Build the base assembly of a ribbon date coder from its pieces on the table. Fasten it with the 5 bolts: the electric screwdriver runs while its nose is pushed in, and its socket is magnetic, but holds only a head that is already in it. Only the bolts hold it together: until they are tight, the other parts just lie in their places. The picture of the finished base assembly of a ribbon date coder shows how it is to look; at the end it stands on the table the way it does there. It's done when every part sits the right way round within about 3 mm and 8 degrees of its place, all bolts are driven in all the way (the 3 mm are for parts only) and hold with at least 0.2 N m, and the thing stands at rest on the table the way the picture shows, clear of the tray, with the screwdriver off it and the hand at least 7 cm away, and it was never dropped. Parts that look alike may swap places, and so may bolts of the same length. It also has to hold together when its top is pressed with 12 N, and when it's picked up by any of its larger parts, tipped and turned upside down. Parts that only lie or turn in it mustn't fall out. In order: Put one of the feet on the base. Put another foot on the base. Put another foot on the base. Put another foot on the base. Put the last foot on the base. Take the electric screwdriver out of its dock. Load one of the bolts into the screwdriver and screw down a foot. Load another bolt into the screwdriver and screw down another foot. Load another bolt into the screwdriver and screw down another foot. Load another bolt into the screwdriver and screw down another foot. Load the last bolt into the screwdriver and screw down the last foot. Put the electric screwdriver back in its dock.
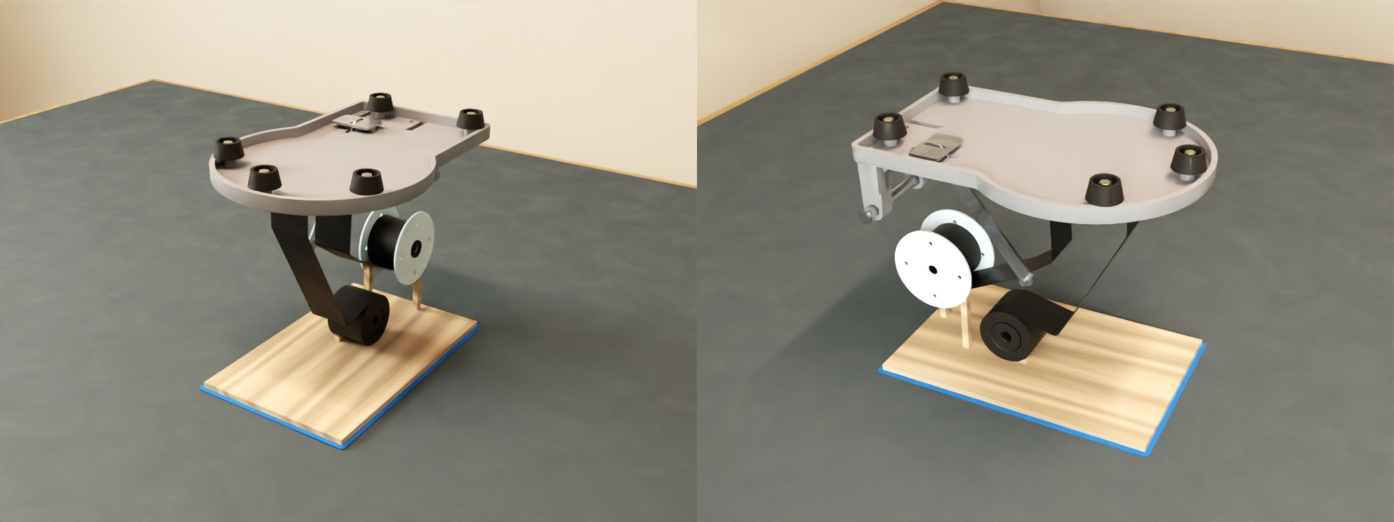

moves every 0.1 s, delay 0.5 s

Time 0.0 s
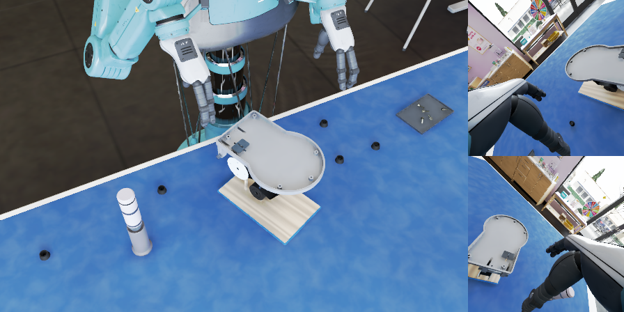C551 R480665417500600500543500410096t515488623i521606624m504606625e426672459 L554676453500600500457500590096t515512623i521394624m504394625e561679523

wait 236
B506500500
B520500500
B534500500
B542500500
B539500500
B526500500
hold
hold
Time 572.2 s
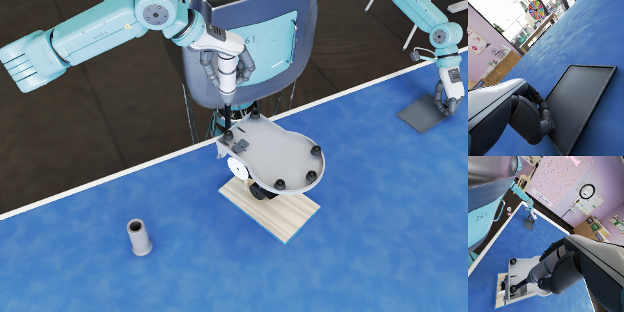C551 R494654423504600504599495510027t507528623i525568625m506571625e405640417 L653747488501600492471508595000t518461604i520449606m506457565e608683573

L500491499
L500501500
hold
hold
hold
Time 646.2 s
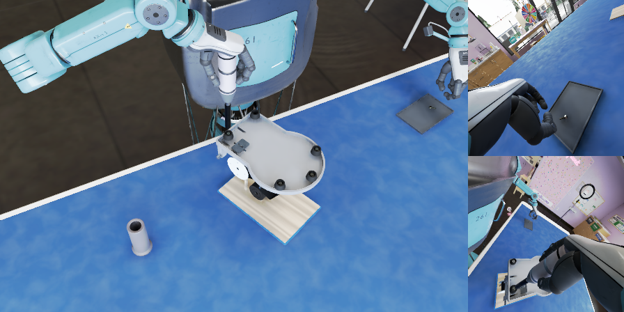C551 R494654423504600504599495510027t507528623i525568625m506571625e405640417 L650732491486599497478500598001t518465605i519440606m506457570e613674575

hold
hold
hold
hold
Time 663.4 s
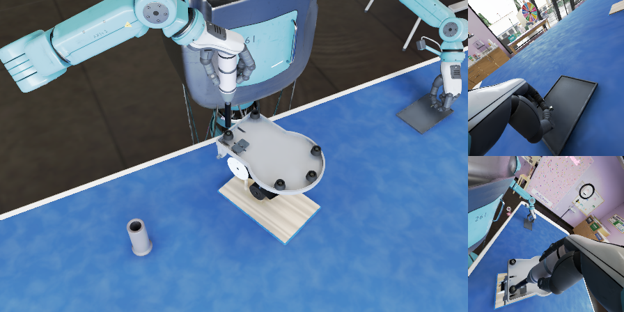C551 R495653423504600504600495508027t507528623i525568625m506571625e405640417 L646743489481598496478499597000t518459606i519446607m507455563e610683571

R524497499503518499500 L473490468496500519500
R524499499503519499500 L473490468495499519500
R524501499504519499500 L473491468495499518500
R524502499504519499500 L472493468495500518500
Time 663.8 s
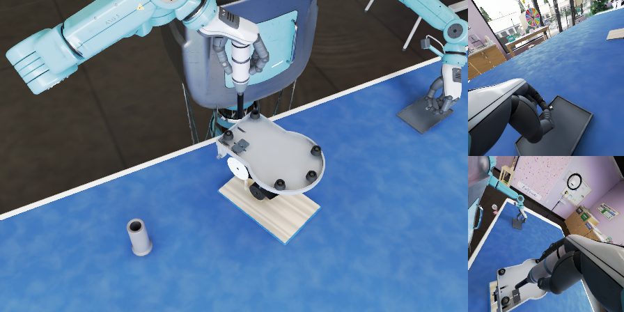C551 R502646422506600507599495490027t507528623i525568625m506571625e412636412 L637737479463593492478499597000t518459606i519446607m507455563e613683567

R523503499503519499500 L472494468495500518500
R523503499503518499500 L472493468496499519500
R523504499503518499500e524488496 L472492468496499519500
R523505499503519499500 L472493467496499518500e491518475
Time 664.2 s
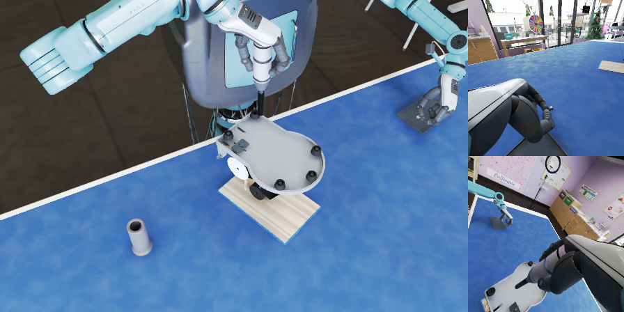C551 R513645421509599510593495463027t507528623i525568625m506571625e421632408 L625732465439578487477498597000t518459606i519446607m507455563e615688559

R524507499503519499500e528490497 L471495467496499518500
R523505501503518498500 L470493468495499518500e484515472
R523510500504519499500e533496497 L468496468495499519500
R524506499504519499500 L470492468495499517500
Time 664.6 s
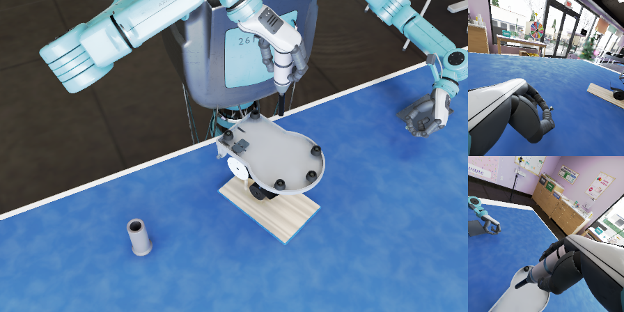C551 R523647421513598513579497439027t507528623i525568625m506571625e432628404 L612728451420558483478498597000t518459606i519446607m507455563e613696549

R523511499504518500500 L470498472497500515500
R524508498503518499500 L476496477497500512500
R523509499503519499500 L480496485498499507500
R524510500503519499500 L484495491499499503500
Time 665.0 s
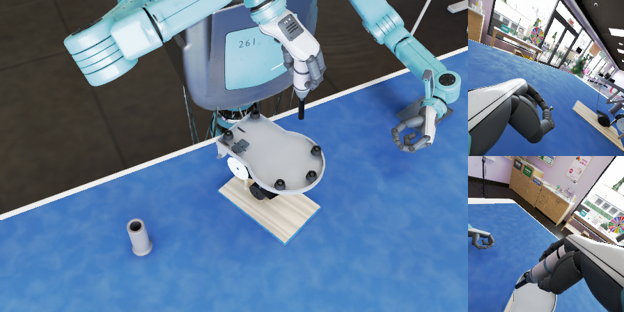C551 R532650420517598513563500422027t507528623i525568625m506571625e443623403 L600726440409537480478497597000t518459606i519446607m507455563e609705538

R524512500503519499500 L488494495
R524513499503518499500t504516496 L492495497
R524513499504518499500 L496497499
R524515499504519499500
